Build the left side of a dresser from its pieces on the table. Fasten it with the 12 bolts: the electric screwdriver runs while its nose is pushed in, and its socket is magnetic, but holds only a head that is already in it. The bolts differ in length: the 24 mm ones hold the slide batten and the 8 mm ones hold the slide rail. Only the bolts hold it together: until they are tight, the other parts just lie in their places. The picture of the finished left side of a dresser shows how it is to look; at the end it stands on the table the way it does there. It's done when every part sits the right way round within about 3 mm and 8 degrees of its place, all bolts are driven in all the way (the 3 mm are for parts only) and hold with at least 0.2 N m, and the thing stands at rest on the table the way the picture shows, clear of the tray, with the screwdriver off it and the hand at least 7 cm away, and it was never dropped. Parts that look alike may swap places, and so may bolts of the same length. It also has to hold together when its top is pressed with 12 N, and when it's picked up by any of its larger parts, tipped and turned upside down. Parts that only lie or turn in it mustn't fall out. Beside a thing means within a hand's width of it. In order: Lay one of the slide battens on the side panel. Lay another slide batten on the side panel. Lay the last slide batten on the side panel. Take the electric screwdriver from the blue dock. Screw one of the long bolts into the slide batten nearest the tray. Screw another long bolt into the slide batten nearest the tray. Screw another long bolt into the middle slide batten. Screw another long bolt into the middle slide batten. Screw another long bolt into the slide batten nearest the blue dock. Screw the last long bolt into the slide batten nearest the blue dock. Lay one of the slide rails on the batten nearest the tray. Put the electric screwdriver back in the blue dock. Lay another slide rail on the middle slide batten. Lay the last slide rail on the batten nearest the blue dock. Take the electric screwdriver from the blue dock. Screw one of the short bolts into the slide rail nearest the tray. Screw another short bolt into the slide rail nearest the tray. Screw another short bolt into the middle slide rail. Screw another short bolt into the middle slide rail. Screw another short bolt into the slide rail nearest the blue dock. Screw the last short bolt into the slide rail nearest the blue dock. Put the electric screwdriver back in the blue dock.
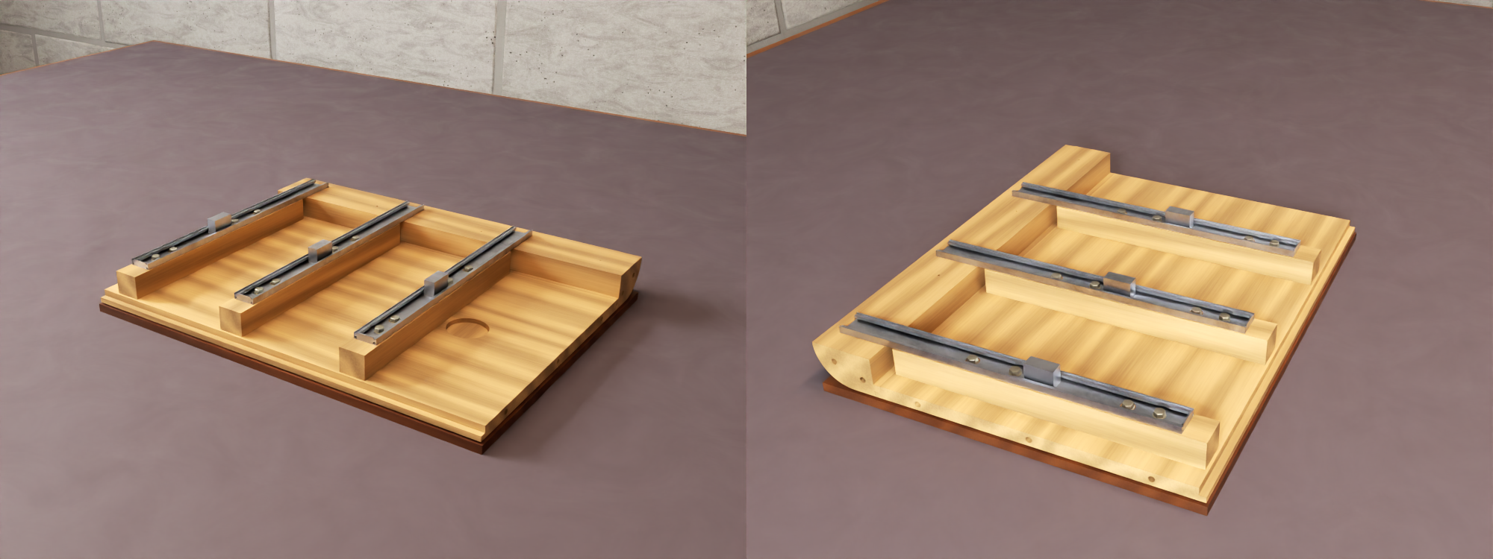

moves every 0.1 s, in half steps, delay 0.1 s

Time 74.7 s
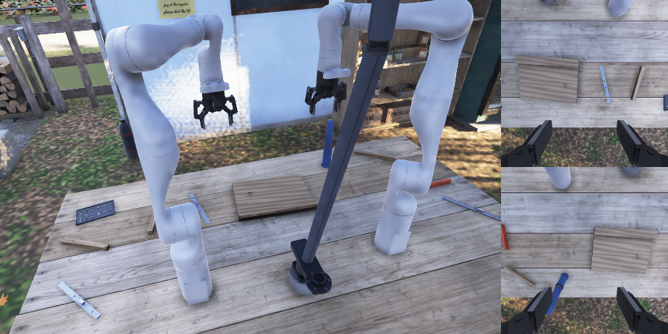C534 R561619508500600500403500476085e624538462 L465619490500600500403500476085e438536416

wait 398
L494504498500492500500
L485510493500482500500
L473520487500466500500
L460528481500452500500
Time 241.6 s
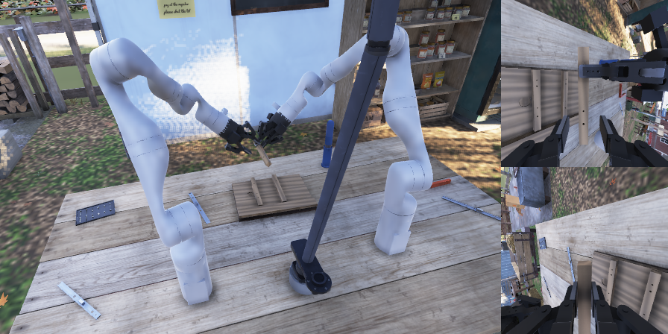C534 R501660527432571483569570517017e602557499 L494651507569571517569429517044e417547436

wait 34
L502502501
L505506504
L513514506
L519520506
L523524505501500498500
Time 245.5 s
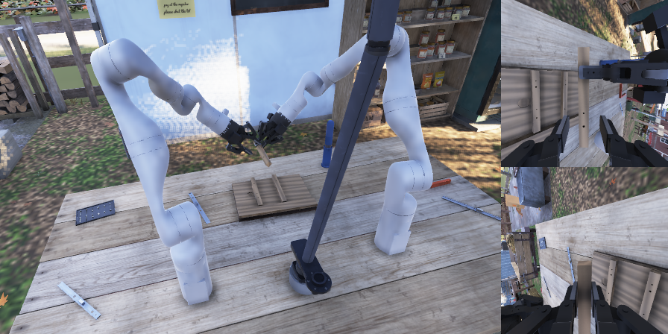C534 R501660527432571483569570517017e602557499 L496653508569571517569429517044e417548439

L523526507
L521526507
L520520504
L513514504
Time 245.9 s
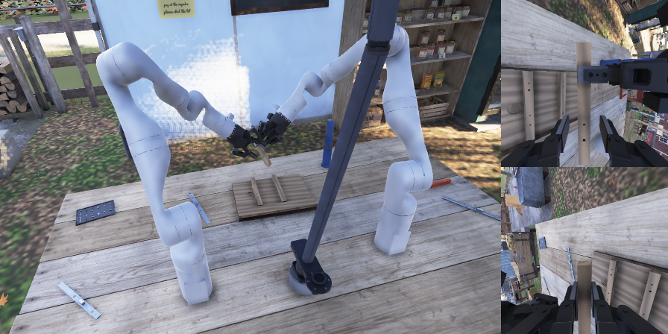C534 R501660527432571483569570517017e602557498 L501659510569570517568429517044e417552444

L508508500
hold
hold
L498500499500500500460
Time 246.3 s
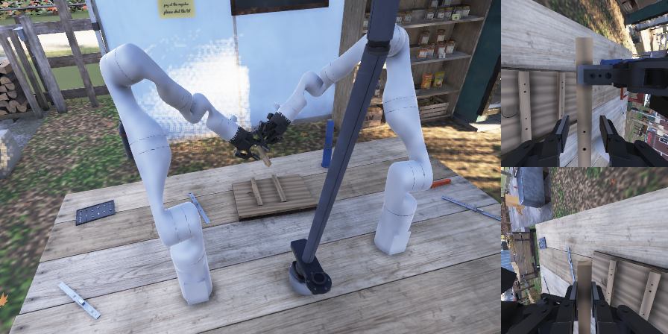C534 R501660527432571483569570517017e602557499 L503660510569570517568429517044e417552446

L498500499500500500460
L499500502500500500460
L499498502500500500477
hold
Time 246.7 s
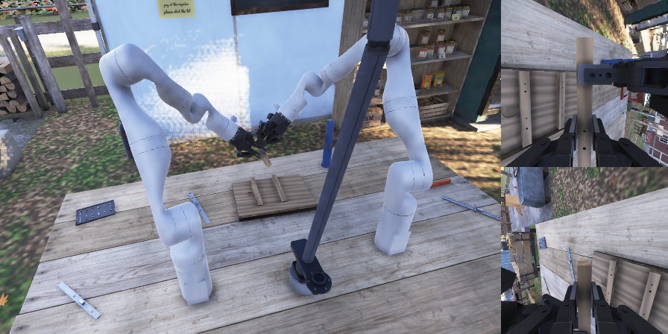C534 R501660527432571483569570517017e602557499 L502660510569570517568429517018e417552446

L500500500
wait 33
R500500500500500500527
hold
hold
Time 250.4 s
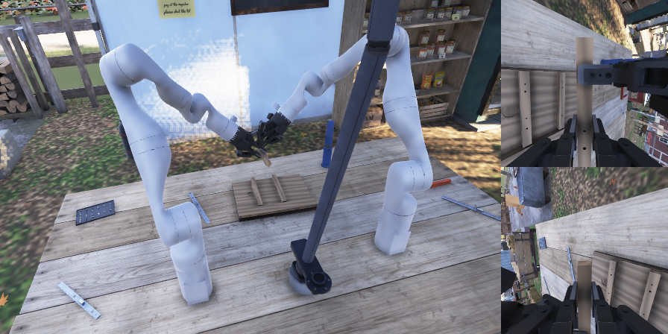C534 R501660527432571483569570517017e602557499 L502660510569570517568429517018e417552445

hold
hold
hold
hold
